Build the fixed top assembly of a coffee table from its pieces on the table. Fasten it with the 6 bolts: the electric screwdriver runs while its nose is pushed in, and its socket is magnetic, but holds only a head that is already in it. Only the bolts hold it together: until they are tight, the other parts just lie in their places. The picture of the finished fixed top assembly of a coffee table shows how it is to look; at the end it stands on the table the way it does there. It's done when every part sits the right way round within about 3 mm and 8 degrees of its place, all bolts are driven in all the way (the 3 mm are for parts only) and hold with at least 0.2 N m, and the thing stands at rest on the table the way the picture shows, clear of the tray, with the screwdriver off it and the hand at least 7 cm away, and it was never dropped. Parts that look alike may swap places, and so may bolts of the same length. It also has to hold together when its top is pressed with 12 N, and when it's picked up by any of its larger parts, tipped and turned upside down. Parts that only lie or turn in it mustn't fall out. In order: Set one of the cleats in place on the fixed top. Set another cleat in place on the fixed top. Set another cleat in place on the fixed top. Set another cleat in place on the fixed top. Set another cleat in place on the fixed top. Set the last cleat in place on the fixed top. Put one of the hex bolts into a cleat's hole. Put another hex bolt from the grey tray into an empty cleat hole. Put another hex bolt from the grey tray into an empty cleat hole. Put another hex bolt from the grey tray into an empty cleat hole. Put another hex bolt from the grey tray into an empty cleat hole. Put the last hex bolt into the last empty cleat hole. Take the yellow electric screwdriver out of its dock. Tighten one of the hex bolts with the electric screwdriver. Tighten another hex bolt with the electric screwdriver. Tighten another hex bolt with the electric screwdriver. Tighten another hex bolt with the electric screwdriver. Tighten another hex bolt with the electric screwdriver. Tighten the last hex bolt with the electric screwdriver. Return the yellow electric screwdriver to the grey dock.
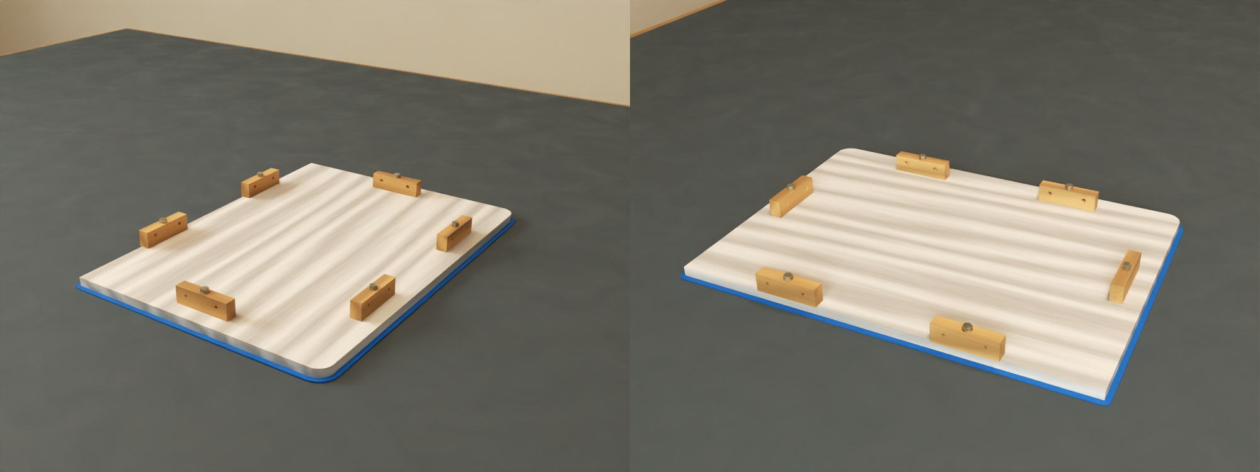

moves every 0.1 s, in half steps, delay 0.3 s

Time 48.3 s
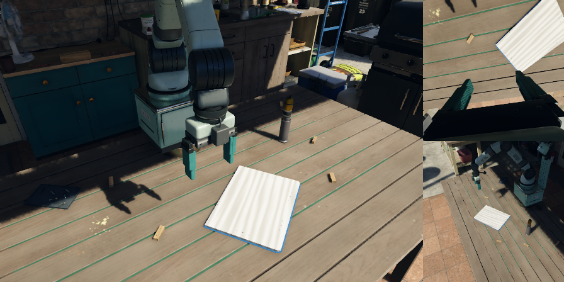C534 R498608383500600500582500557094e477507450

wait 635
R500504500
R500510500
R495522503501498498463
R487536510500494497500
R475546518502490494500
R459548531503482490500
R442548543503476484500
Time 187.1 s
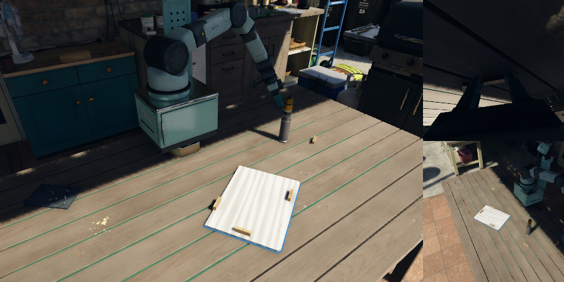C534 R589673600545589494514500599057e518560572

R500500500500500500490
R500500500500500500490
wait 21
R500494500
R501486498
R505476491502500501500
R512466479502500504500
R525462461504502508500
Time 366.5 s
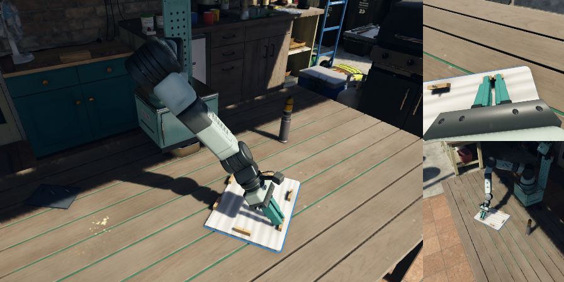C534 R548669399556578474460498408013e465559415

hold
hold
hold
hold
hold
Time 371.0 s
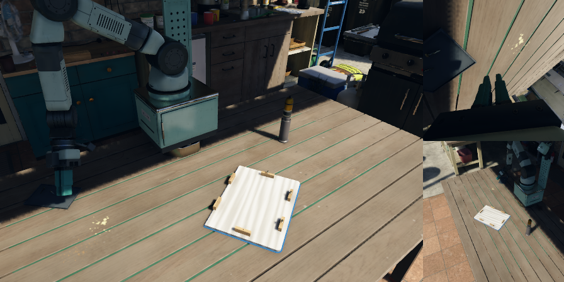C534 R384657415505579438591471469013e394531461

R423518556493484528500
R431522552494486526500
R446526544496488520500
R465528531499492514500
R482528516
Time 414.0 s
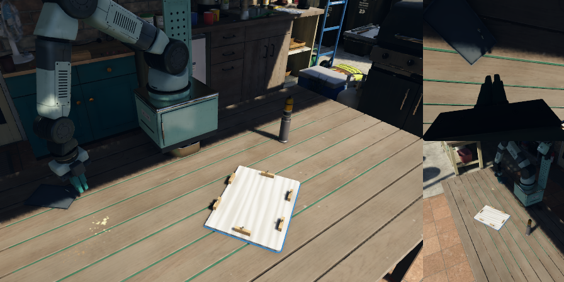C534 R394660424503600507555492583006e409527449

R469538529493486502500
R483532514496492502500
R493522505
hold
R500502500
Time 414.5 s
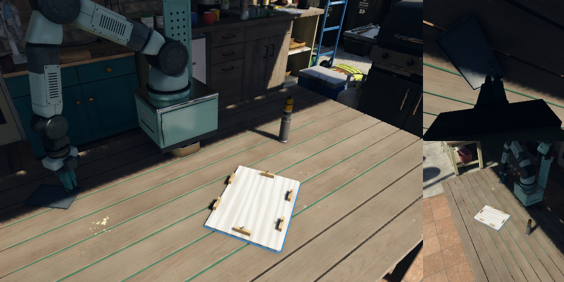C534 R383669433501600500540500592006e397533455

hold
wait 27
R498504499
R497510497
R500512497
R500514497
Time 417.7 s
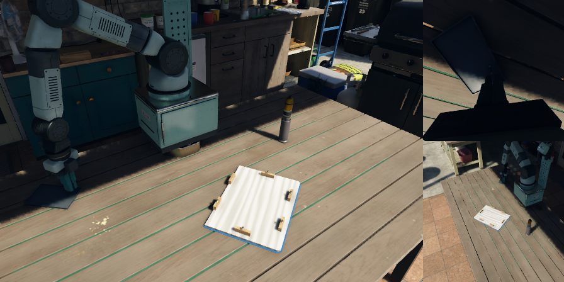C534 R383670433500600500540500592006e397534454

R500514497
R500510500
R500506500
R500504500
hold
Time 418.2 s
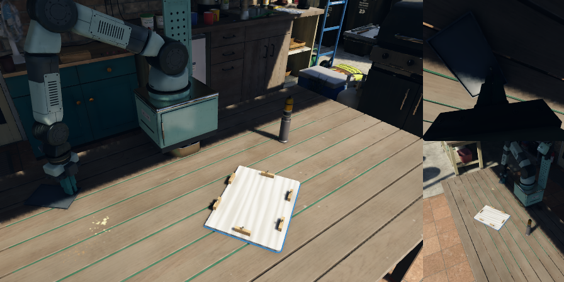C534 R382673433500600500540500592006e396537453

hold
R500500500500500500494
hold
hold
hold
hold
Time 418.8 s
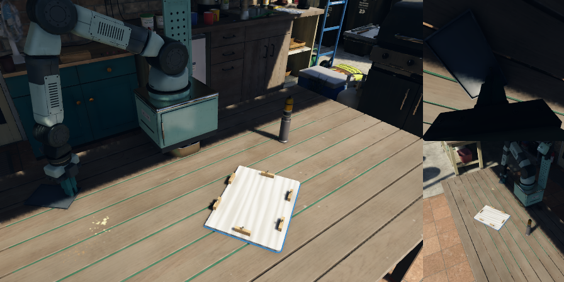C534 R383674433500600500540500592005e396537453

hold
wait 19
R500494500
R500486500
R496472499
R488460495
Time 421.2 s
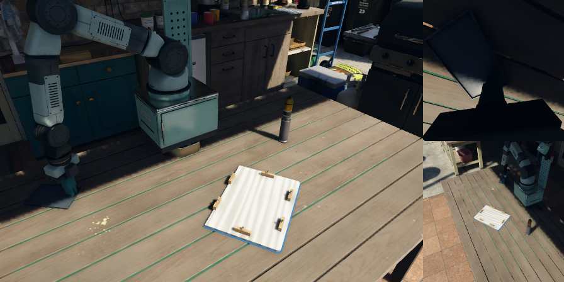C534 R383674433500600500540500592002e396537453

R469456490500502500500
R447462483500504500500
R434488480500506500500
R436516481
R455534486500502500500
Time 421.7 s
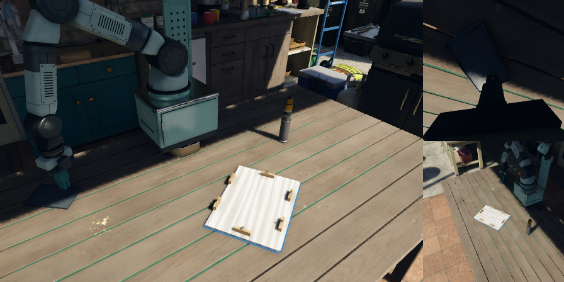C534 R376664430500600500541500591002e396531459

R476542491500502500500
R491534495
R497522497
R500510500
hold
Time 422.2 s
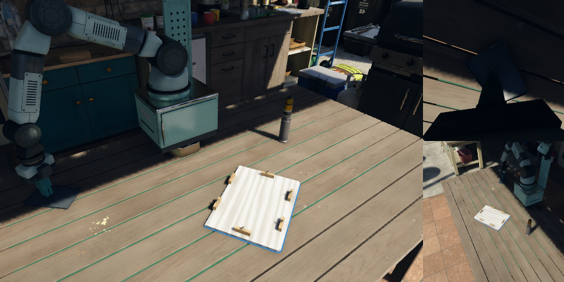C534 R365672427500600500544500590002e389542458

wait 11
R500502500
R500504500
R500504500
R500504500
hold
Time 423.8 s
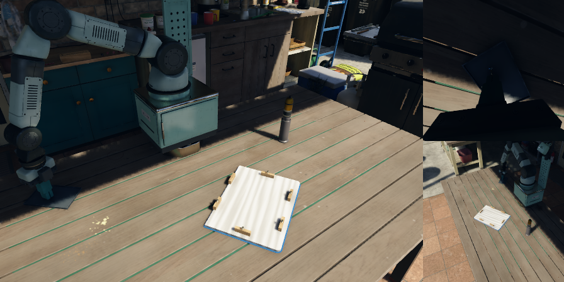C534 R366673427500600500544500590002e389543458

R500502500
hold
R500500500500500500514
R500500500500500500511
hold
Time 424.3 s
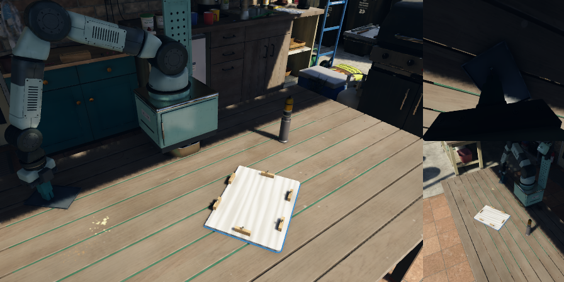C534 R366674427500600500544500590002e389543457

hold
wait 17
R500496500
R500490500
R500478500498500496500
R497466500496500492500
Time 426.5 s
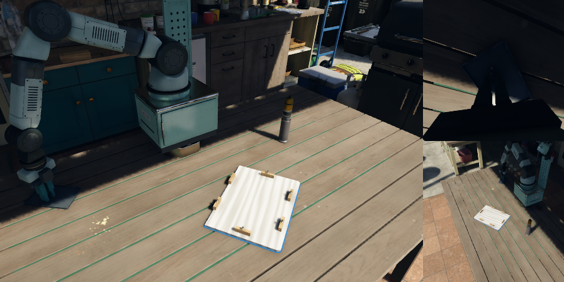C534 R366674427500600500544500590013e389543457

R495464503493500486500
R495468503489500478500
R493478505486500473500e460516571
R492486504486500470500
R492490504483500468500
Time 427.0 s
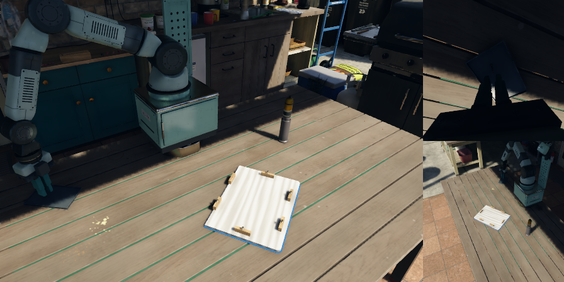C534 R365667427508600497544500590013e385540468

R492494504483500468500
R492498504484500469500
R492504504483500470500
R495510503486500476500
R495516503489500478500
